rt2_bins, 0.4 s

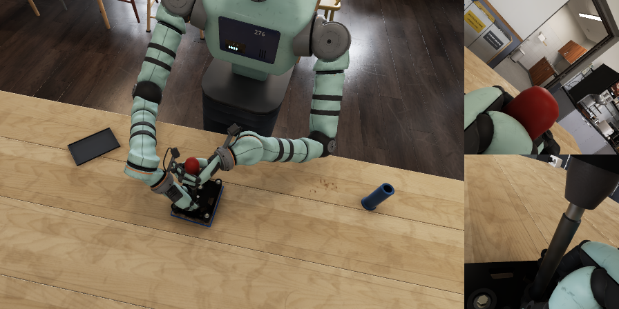R 567 2 804, -35 27 -90, 61 79 0, 4, tips 13 28 105, 13 51 104, 6 38 53. L 576 -39 997, 21 -97 10, -97 -20 11, 0, tips 13 -48 96, 16 -30 99, 4 -31 98. Base. Camera 846 158 1554, -53 -12 -84, -32 94 7

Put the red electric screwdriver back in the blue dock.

0 130 127 131 128 128 128 231 129 118 131 127 136 130 128 128 128 128 128 135 128 128 128 255 128 128 128 128 129 126 128 128 128 128 128 128
